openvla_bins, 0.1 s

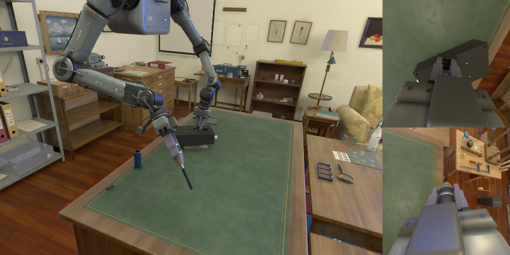R -50 84 794, 44 88 -19, -17 -12 -98, 37. L 44 -3 1456, -23 92 31, -91 -32 27, 21. Base. Camera 750, 5 -92 -40

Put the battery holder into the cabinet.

128 128 128 128 128 128 74 132 124 136 124 151 132 74 128 128 128
